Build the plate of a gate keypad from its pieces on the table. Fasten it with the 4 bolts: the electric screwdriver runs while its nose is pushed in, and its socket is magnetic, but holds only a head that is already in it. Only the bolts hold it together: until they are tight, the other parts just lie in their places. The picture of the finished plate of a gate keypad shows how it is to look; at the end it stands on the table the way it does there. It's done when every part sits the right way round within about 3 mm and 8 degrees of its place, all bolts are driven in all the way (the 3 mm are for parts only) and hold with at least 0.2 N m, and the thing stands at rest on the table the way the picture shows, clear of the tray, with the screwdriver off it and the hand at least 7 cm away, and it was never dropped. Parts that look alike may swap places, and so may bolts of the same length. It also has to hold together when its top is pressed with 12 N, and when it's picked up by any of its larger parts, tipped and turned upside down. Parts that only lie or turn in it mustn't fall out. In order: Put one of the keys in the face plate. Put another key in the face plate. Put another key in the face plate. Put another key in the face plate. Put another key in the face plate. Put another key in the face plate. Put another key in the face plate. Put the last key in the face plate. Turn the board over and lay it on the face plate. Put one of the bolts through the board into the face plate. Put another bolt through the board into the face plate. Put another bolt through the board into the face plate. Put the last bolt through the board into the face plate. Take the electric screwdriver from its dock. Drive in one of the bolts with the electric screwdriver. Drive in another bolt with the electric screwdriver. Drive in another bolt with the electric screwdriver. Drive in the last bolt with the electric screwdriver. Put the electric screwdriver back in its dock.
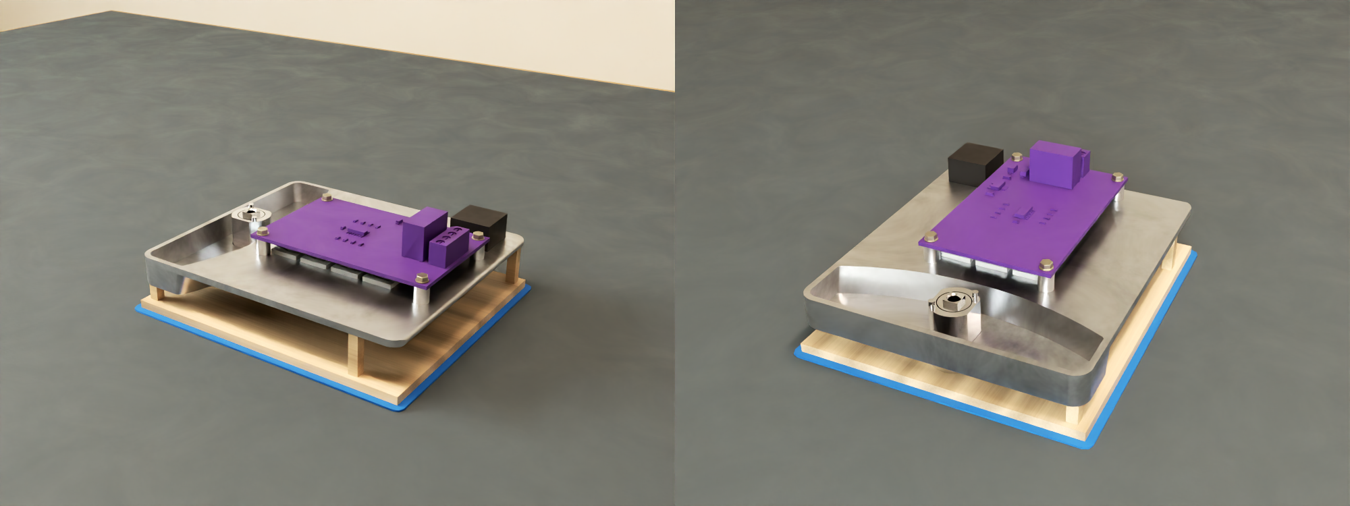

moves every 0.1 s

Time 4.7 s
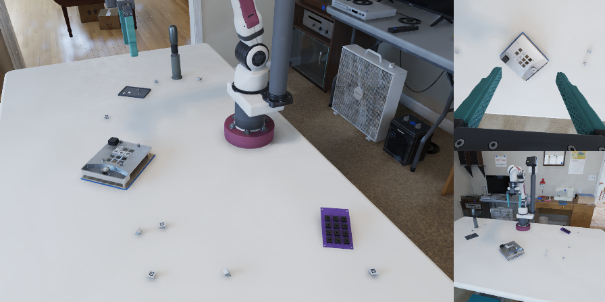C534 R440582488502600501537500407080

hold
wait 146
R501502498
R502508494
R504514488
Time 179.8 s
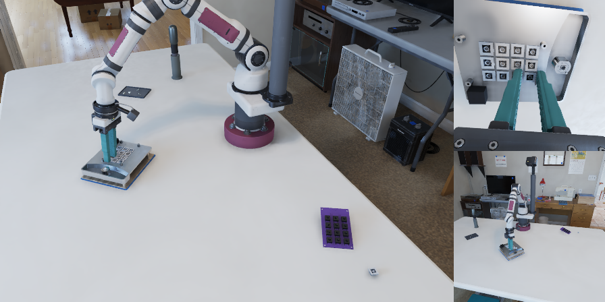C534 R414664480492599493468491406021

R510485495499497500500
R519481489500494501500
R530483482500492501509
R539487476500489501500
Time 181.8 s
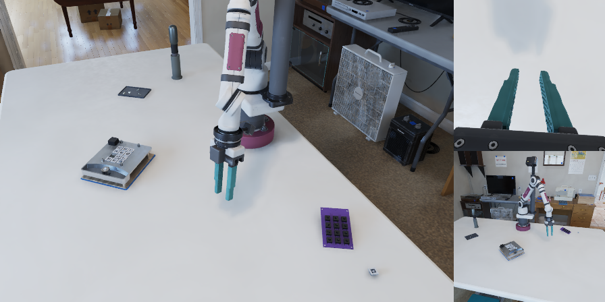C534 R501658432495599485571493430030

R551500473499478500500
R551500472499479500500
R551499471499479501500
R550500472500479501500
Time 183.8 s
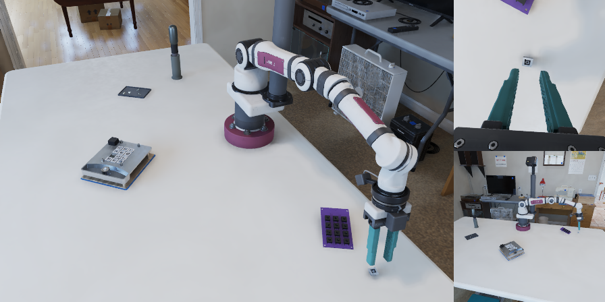C534 R584662386504599484597500525030

hold
hold
hold
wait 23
R499503499500501500500
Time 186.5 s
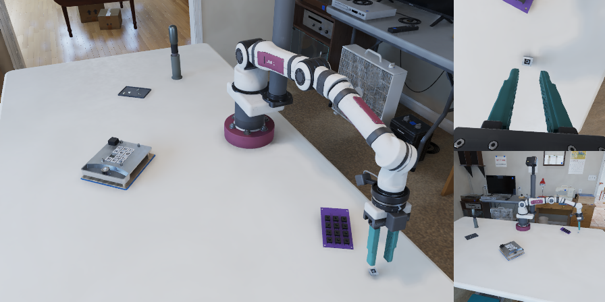C534 R584662386504599483597500525030

R498508498500503500500
R498513498500505500500
R498517499500506500500
R498516499500505500500
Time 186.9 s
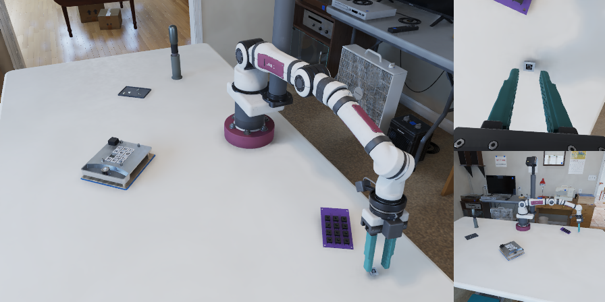C534 R583668385503599483598500518030

R498514499
R499508499
R500504500
hold
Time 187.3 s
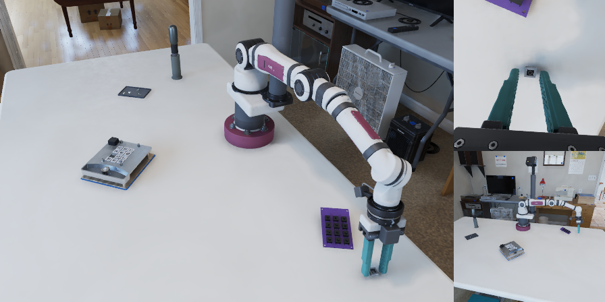C534 R582671385503599483599500517030

hold
R500500500500500500480
hold
hold
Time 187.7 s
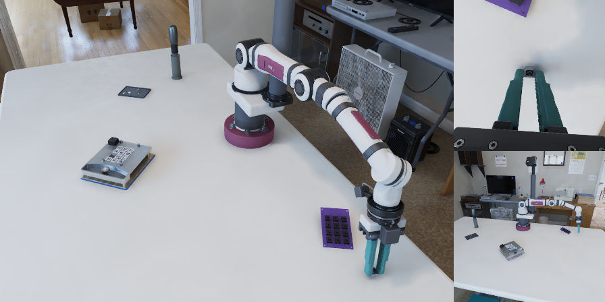C534 R582671385503599483599500517016

hold
hold
R500500500500500500493
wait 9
R500499500
R498492501
R496484503
R488479508500501500500
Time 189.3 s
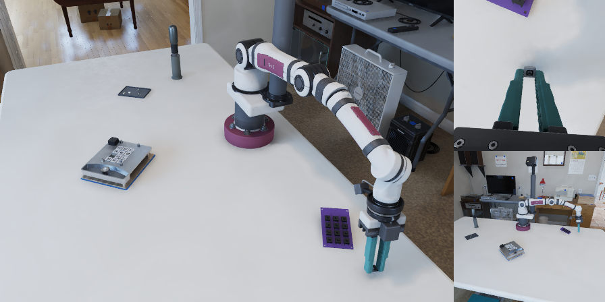C534 R582668385503599483599500517016

R479479514501502500500
R469481521501502499500
R462485525501502500500
R456490527502503500500
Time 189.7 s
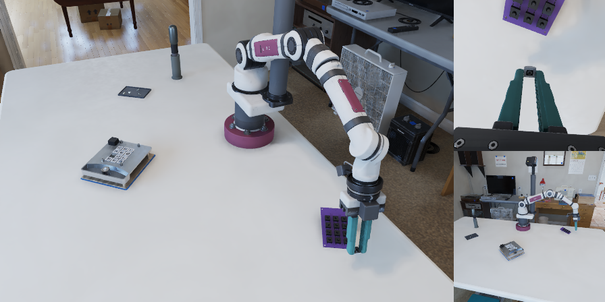C534 R570660392504598482599499514016

R453495527502504500500
R452497527502504500500
R452497527502504500500
R451497527503504500500
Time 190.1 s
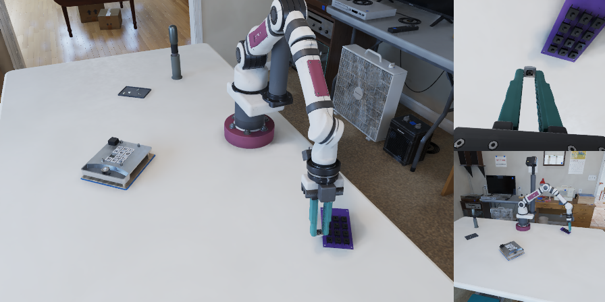C534 R551658403504598483600497509016

R451498527502504500500
R452499528502504500500
R452499528502505501500
R452498529502505500500
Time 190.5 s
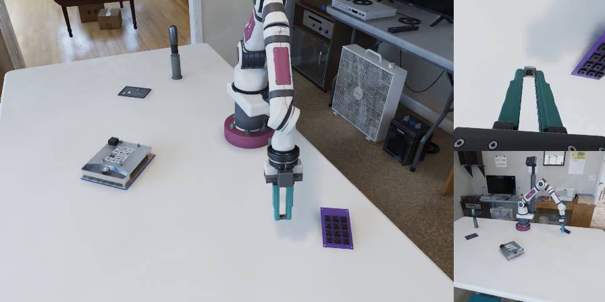C534 R532657414505599485600496503016

R453497530502505500500
R453497531502505500500
R453498530502504500500
R452498529502504500500
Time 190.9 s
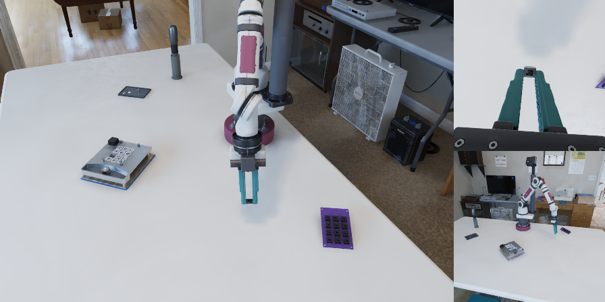C534 R513656427505599485600494497016

R452498527502505500500
R451499527502505500500
R450499528502505500500
R450500529502505500500
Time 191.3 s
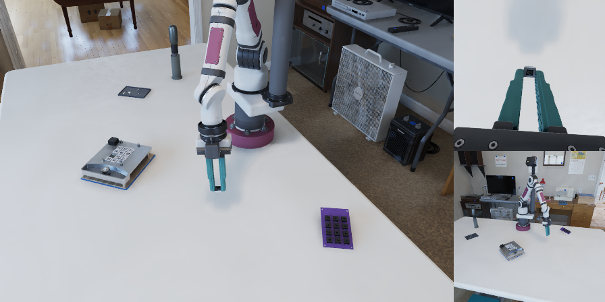C534 R493655438506599487599492490016

R451499529502505500504
R451499530502505501500
R452499530502505501500
R452500529502505500500
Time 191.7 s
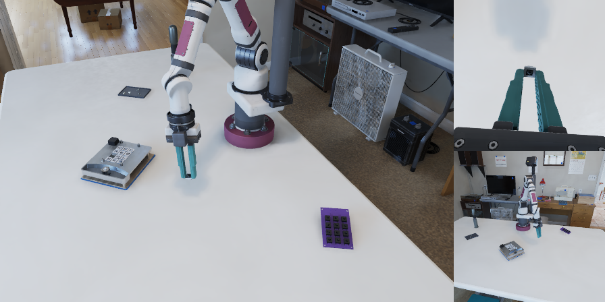C534 R474655450506599487598491483016

R451501527502504500500
R449500527502504500500
R448498527502504501500
R449497527502504501500
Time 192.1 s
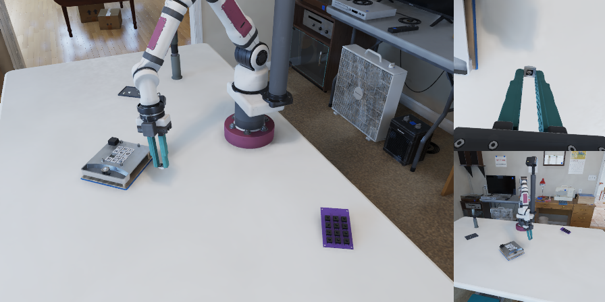C534 R454654461507599488597490477016

R451497527502504500500
R452497528501504500500
R452498529501504500500
R452501530502504501500
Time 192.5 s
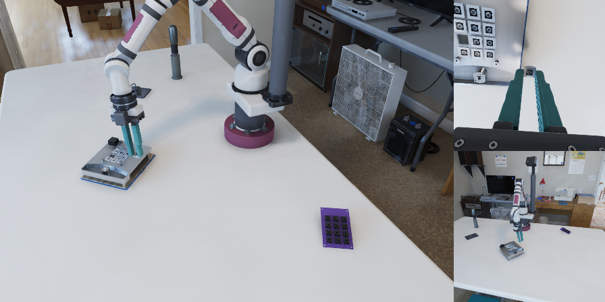C534 R434653472508599489595489472016

R452504529502503501500
R458508525501502501500
R465511520501502501500
R476514513501502501500
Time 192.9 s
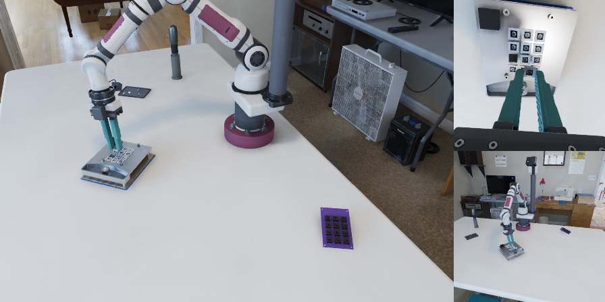C534 R418656482508599490594489468016

R485515508
R493511503
R497504501
hold
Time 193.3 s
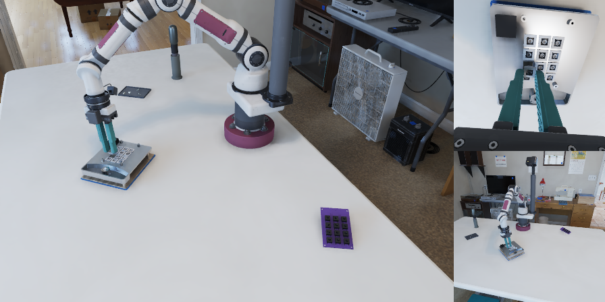C534 R414660484507599491594490467016

hold
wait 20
R499502500501500500500
R499506500502500500500
R499508500503500501500
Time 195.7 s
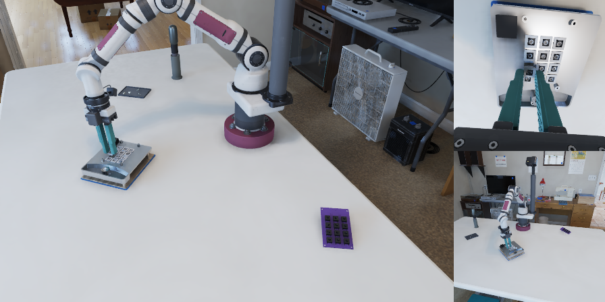C534 R414661484507599492594491467016

R500506500
R501505500
R501504501
R500503500
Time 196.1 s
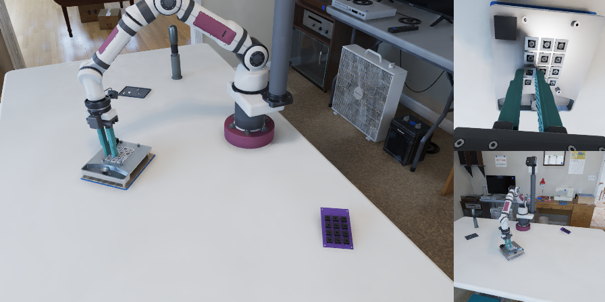C534 R414663484506600494594492467016

R499502499
R498501499
R498501499
hold
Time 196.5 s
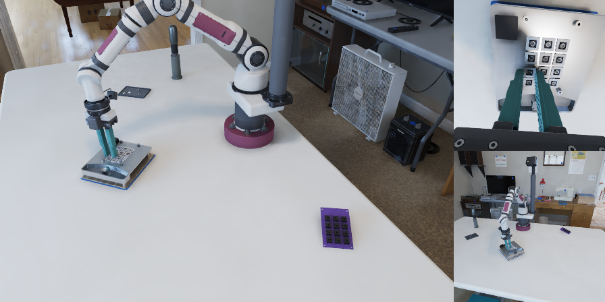C534 R413664484507600494594492467016

R498501499
R498502499499500500515
R499502499499500500505
hold
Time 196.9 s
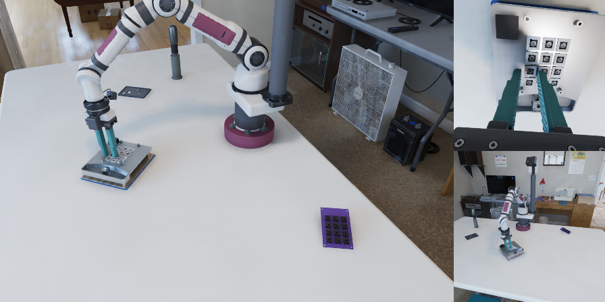C534 R414664484508599494594491467029

hold
hold
hold
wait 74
R499498500
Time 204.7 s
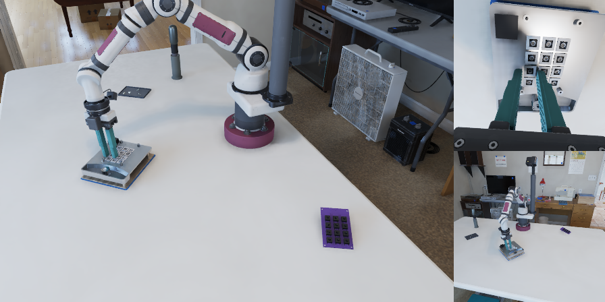C534 R413664484507600493594491467021

R500492501
R502485504501499501500
R507479509503498502500
R512476513504498503500
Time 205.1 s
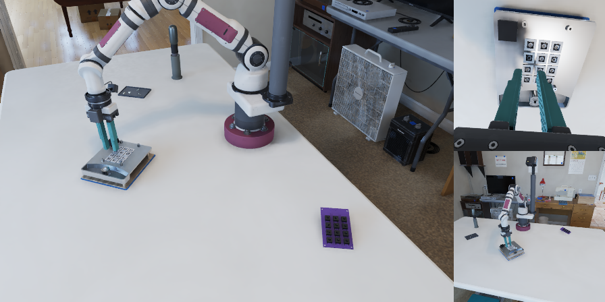C534 R415658486505600496595494468021

R515477516505497503500
R516481517505497503540
R514486514504498502540
R511491510503499501540
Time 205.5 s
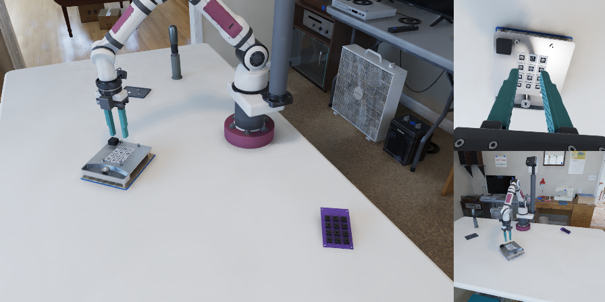C534 R421650492500600501596500471038

R506496505502500500540
R502499502501500500535
hold
hold
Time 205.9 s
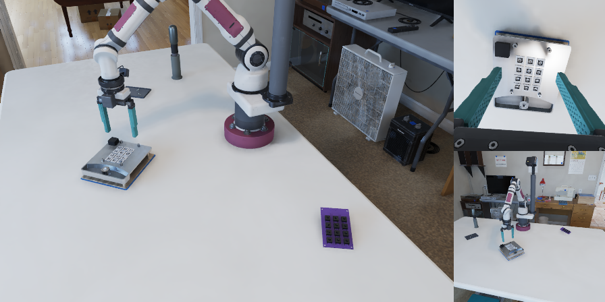C534 R422650493500600502596501471080

hold
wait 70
R503500499
R509501495500502500500
R517501490500505501500
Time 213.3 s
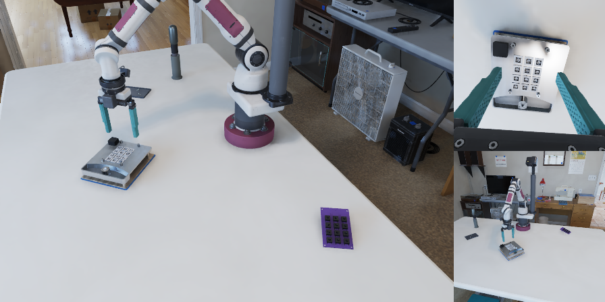C534 R423650492500600502596501470080

R526501487500509502500
R532501484500512502500
R536501481500515502500
R538501480501517503500
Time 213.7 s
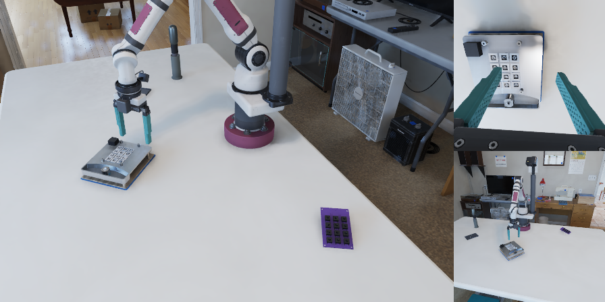C534 R435650486497600503589504456080

R537501482501517503500
R535502484500517503500
R534501484500517503500
R533501483500517503500
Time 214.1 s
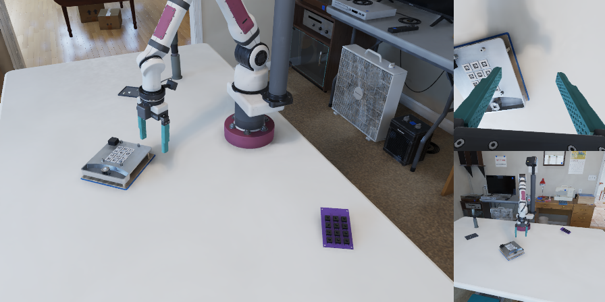C534 R450651479491599506576510435080

R532502484500517502500
R531503484500517502500
R531502484500518503500
R531501484500518503500
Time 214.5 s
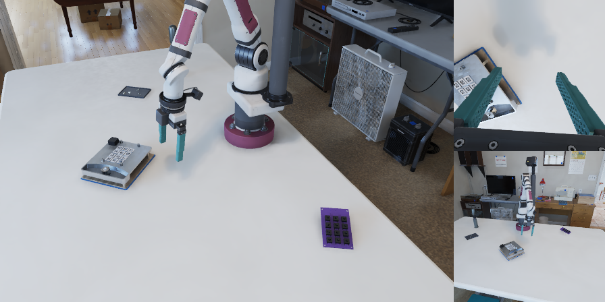C534 R462651473488599509557514419080

R531500484500519503500
R532501484501520503500
R534502482501522504500
R536503481501524504500
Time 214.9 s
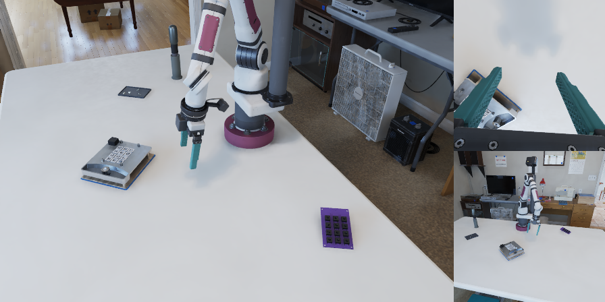C534 R475652466485598514531518407080

R538503480500526504500
R540503480500527504500
R541503479500527505500
R541503478501527505500
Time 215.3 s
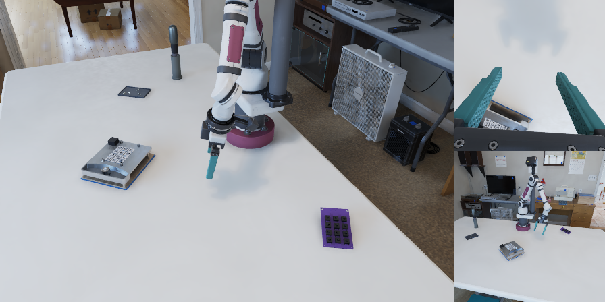C534 R491653458483596521493520402080

R540503478501528505500
R540503479500528504500
R541503480500528505500
R542502479500528505500
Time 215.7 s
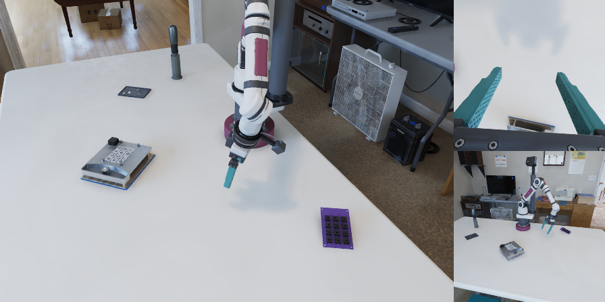C534 R508654450484595529455519413080

R542502478501527505500
R542503478501527504500
R543504478500528505500
R544503478500528505500
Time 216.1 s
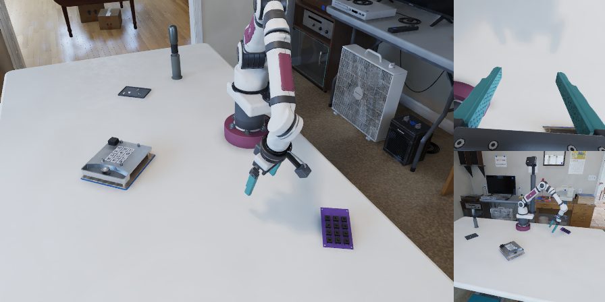C534 R525655441489593535424515436080

R546503477500528505500
R547502476501527505500
R548501475501527505500
R549501475500526504500
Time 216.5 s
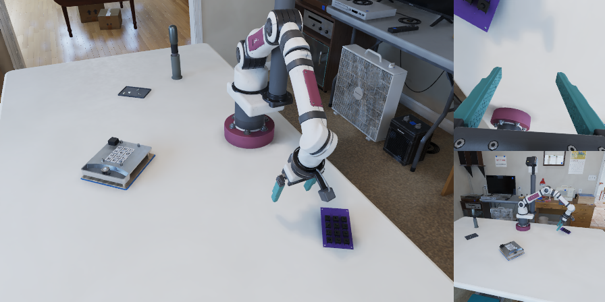C534 R544655432495592540405508470080

R548504475500524504500
R545506476500521503500
R540507479500518503500
R534507482500514502500
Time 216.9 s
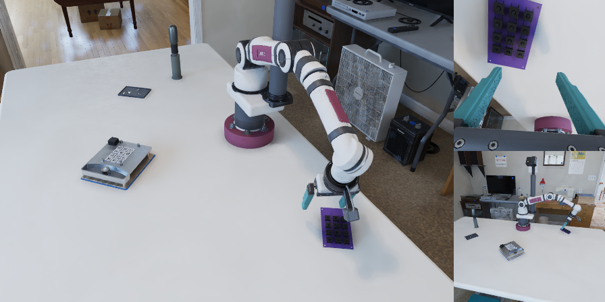C534 R562657423501591541400501499080

R525509487500510501500
R517510491499507500500
R509506494499504500500
R503502497
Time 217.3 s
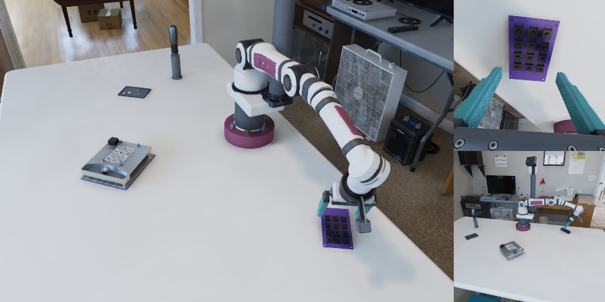C534 R569660419503591541400499510080

hold
hold
hold
hold
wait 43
